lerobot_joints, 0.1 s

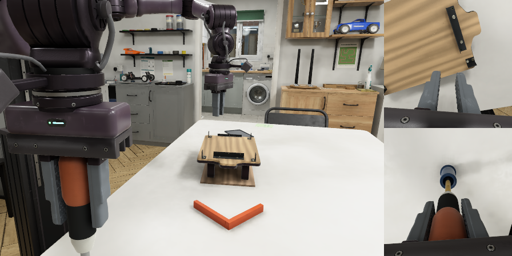R joints 100 32 -128 59 -65 24 5, 611 -327 229, 0 -1 -100, -91 -42 0, 34. L joints 97 57 -111 101 -74 1 -46, 467 290 227, -1 0 -100, -1 -100 0, 20. Torso joints 835. Base. Camera 860 -492 395, -52 82 -25, 85 53 1
{"right_j1.pos": 100.1, "right_j2.pos": 31.7, "right_j3.pos": -128.0, "right_j4.pos": 58.8, "right_j5.pos": -65.3, "right_j6.pos": 23.5, "right_j7.pos": 4.5, "right_grip.pos": 31, "left_j1.pos": 96.9, "left_j2.pos": 56.7, "left_j3.pos": -111.1, "left_j4.pos": 101.4, "left_j5.pos": -74.3, "left_j6.pos": 0.8, "left_j7.pos": -46.2, "left_grip.pos": 18, "t1.pos": 835.1, "forward.pos": 0.0, "left.pos": 0.0, "turn_left.pos": 0.0}

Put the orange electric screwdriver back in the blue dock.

{"right_j1.pos": 93.8, "right_j2.pos": 31.2, "right_j3.pos": -123.5, "right_j4.pos": 54.7, "right_j5.pos": -65.0, "right_j6.pos": 20.0, "right_j7.pos": 2.2, "right_grip.pos": 0, "left_j1.pos": 96.4, "left_j2.pos": 56.6, "left_j3.pos": -111.3, "left_j4.pos": 101.1, "left_j5.pos": -73.6, "left_j6.pos": 0.5, "left_j7.pos": -46.4, "left_grip.pos": 18, "t1.pos": 839.9, "forward.pos": -0.1, "left.pos": 0.2, "turn_left.pos": 0.0}
